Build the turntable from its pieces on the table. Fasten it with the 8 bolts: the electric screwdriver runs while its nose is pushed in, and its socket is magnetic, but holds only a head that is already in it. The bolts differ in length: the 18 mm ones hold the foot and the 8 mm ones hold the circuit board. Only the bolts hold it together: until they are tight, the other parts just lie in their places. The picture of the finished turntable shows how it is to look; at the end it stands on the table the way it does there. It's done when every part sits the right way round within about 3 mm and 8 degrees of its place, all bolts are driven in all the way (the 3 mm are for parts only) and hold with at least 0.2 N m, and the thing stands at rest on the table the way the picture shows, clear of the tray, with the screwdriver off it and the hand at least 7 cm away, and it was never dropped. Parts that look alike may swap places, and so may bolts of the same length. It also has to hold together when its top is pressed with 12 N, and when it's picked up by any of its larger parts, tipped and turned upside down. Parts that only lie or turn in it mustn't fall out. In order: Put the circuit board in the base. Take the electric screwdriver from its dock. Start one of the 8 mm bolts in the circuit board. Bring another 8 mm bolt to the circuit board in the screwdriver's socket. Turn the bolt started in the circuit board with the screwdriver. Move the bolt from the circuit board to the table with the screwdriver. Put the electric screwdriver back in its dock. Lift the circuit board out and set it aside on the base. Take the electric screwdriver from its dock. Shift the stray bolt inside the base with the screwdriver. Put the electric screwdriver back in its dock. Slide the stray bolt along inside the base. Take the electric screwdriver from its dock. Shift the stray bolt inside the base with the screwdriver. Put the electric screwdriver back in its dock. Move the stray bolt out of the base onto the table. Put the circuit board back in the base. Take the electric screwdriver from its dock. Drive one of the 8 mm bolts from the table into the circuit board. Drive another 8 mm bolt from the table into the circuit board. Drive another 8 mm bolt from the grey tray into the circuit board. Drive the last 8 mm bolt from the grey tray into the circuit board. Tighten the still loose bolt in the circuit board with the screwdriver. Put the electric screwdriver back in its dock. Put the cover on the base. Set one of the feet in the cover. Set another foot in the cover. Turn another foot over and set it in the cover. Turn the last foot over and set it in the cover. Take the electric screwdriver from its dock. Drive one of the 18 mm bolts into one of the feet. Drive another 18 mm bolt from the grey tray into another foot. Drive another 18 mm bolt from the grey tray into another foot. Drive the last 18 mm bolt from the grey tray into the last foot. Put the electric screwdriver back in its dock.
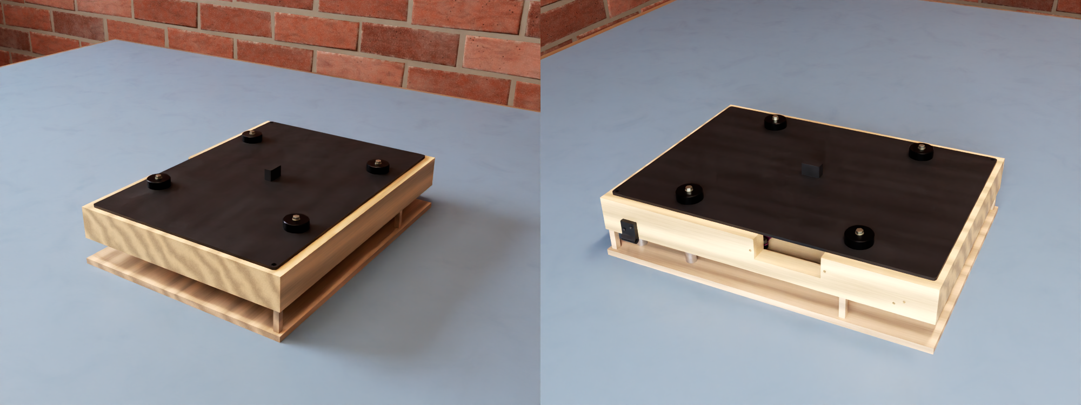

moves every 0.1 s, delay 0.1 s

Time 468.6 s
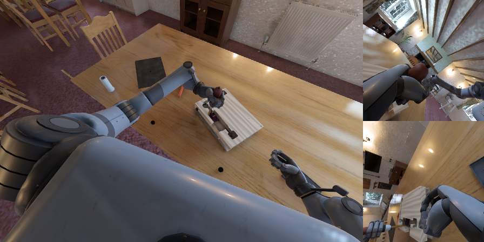C562 R594631280426498567555557562000t518539607i524550609m506543572r487541564e589575159 L539607323509496400400502491000t538441605i524463571m506465570r488468565e445601309 E521562

Li500493485m501490488r499489486
Li500493485m501490488r499489486
Li500493485m501490488r499489486
Li500493485m501490488r499489486
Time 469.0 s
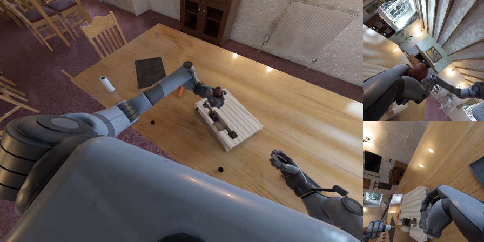C562 R594631280426498567555557562000t518539607i524550609m506543572r487541564e589575159 L539607323509496400400502491000t538441605i524463571m506465570r488468565e445601309 E521562

Li500493485m501490488r499489487
Li500493485m501490488r499489487
Li500493485m501490488r499489486
Li500493485m501490488r499489486
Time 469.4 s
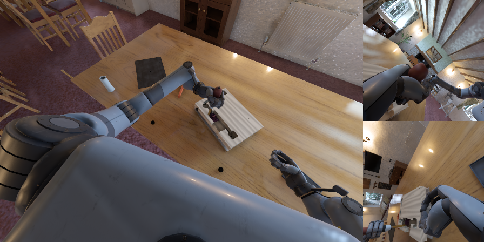C562 R594631280426498567555557562000t518539607i524550609m506543572r487541564e589575159 L539607323509496400400502491000t538441605i524463571m506465570r488468565e445601309 E521562

Li500493485m501490488r499489486
Li500493485m501490488r499489486
Li500493485m501490488r499489486
Li500493485m501490488r499489486
